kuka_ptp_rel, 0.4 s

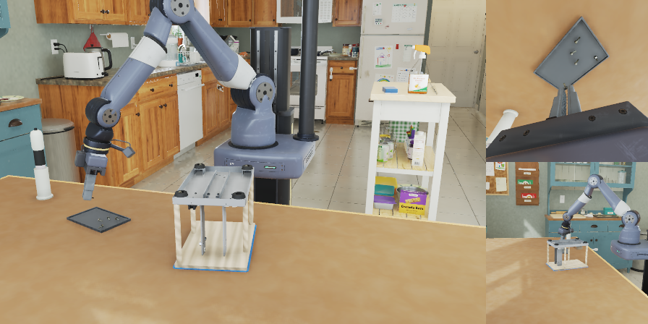R joints 37 53 84 -10 29 -162, 479 -336 72, 15 -22 -96, 74 68 -4, 6. Torso joints 512. Base. Camera 1422 395 484, -92 -29 -28, -30 95 0

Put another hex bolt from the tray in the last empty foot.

PTP_REL {A1 -9.68, A2 -9.21, A3 4.30, A4 -10.24, A5 12.82, A6 13.41}
GRIP(0.1)
